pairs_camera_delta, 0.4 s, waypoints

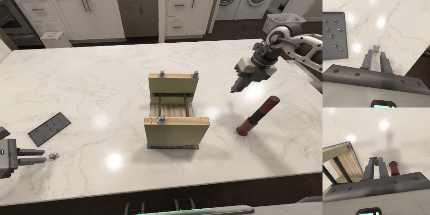R 308 -79 547, -15 57 81, 99 9 11, 14. L -437 177 491, 41 28 87, 59 65 -49, 23. Base. Head -4 53. Camera 1306, 0 -60 -80

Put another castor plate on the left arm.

R: position x=-110 y=+46 z=-81 rotation rx=-25.7 ry=+0.4 rz=-4.2 grip=-14 | L: position x=+0 y=+0 z=+0 | base forward=+0 left=+0 turn_left=+0.0 | head pan=+0.0 tilt=-0.1
